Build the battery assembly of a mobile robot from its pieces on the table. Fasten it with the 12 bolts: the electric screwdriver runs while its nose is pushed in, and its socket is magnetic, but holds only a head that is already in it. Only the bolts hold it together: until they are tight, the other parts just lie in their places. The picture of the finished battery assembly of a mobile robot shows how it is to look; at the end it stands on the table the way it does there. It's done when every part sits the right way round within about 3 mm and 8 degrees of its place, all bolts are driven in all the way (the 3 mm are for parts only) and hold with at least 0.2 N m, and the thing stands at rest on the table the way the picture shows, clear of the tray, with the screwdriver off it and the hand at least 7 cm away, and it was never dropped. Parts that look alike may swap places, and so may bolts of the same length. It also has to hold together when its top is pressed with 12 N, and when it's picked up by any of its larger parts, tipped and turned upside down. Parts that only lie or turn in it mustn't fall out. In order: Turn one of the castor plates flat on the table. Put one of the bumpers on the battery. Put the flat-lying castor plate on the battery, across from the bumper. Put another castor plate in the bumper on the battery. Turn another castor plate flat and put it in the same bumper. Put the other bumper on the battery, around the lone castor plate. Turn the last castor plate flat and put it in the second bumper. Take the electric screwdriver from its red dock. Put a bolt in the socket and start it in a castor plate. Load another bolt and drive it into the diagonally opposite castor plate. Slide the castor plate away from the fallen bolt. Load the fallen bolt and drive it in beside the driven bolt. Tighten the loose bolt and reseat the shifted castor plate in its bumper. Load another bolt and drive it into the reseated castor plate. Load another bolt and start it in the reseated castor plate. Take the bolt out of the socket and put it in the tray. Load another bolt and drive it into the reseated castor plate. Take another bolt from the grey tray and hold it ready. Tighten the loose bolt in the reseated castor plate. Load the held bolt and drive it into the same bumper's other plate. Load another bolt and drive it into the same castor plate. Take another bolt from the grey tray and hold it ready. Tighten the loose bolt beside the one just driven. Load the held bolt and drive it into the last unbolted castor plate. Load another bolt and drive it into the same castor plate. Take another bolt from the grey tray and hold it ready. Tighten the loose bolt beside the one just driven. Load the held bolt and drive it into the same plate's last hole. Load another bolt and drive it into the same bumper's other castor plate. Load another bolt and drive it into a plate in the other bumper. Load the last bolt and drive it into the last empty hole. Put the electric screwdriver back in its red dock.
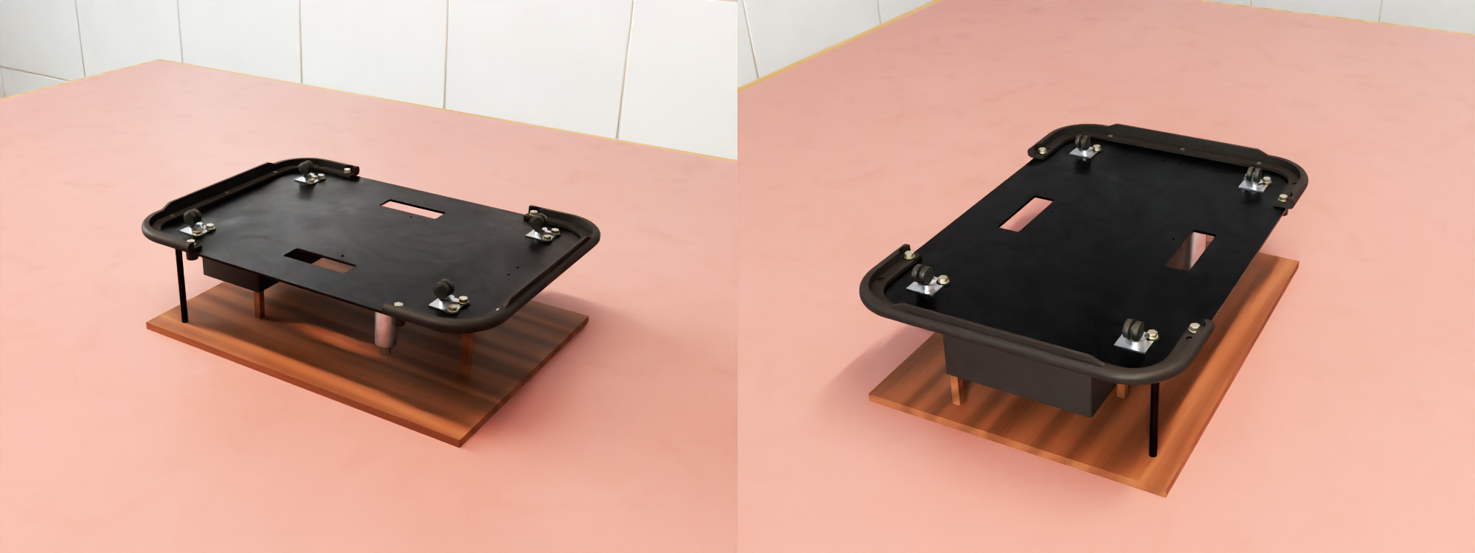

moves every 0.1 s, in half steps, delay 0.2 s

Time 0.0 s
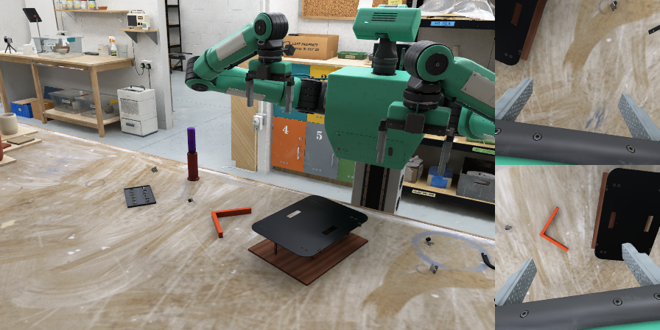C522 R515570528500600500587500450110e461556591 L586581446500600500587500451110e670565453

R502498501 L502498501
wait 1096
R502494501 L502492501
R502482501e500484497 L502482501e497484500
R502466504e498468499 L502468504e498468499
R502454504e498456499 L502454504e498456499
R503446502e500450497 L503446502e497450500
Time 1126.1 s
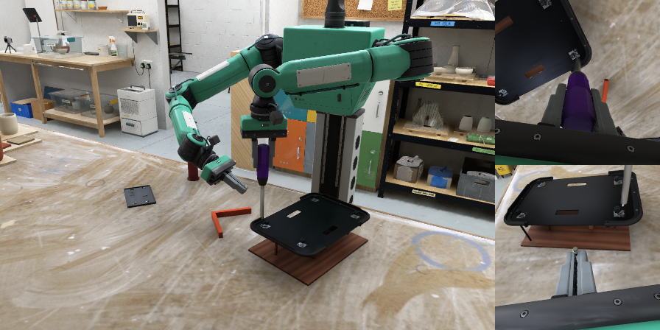C522 R499632521577545455450500414002e435588635 L510598489500600500401500488028e602532506

hold
hold
hold
hold
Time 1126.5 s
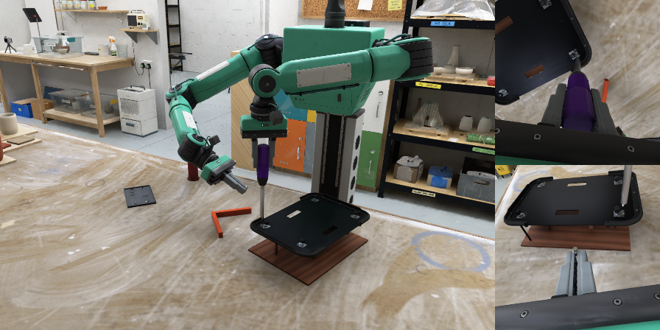C522 R499632521577545455450500414002e435588635 L510598489500600500401500488028e602532506

hold
hold
hold
hold
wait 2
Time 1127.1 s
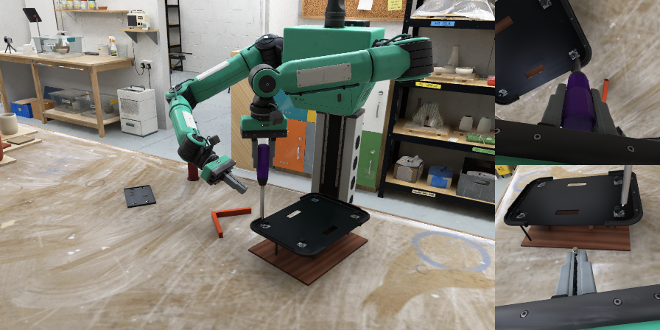C522 R499632521577545455450500414002e435588635 L510598489500600500401500488028e602532506

hold
hold
hold
hold
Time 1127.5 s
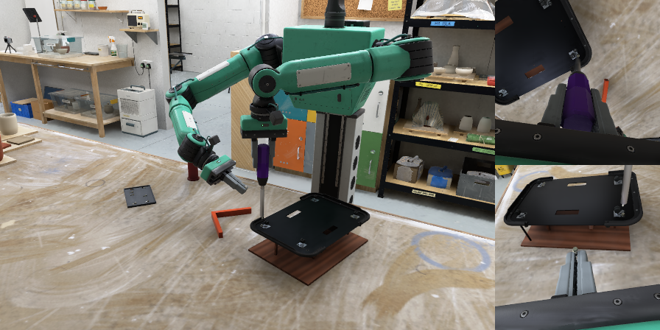C522 R499632521577545455450500414002e435588635 L510598489500600500401500488028e602532506

hold
hold
hold
hold
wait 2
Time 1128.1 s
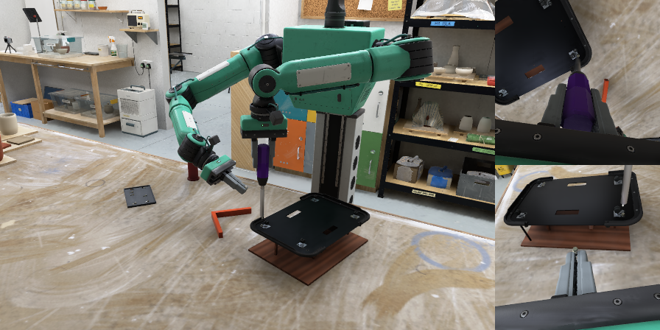C522 R499632521577545455450500414002e435588635 L510598489500600500401500488028e602532506

hold
hold
hold
hold
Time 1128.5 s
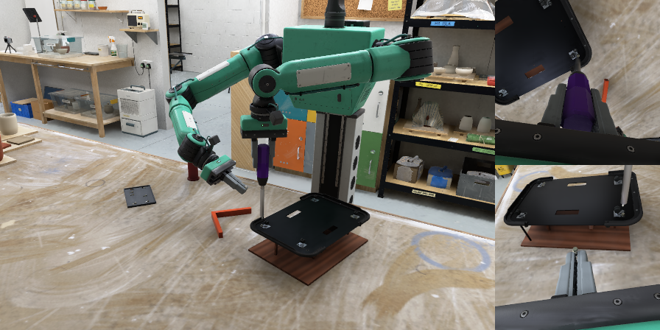C522 R499632521577545455450500414002e435588635 L510598489500600500401500488028e602532506

hold
hold
hold
hold
